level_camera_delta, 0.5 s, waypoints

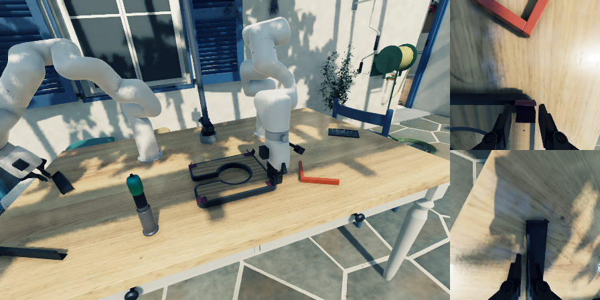R -827 435 726, 27 91 30, 61 -41 68, 10. L 145 426 605, -1 100 0, 27 0 -96, 41. Camera 487, -4 46 89, 100 8 0

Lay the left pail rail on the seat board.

R508521508500500500500 L529434530500500500500
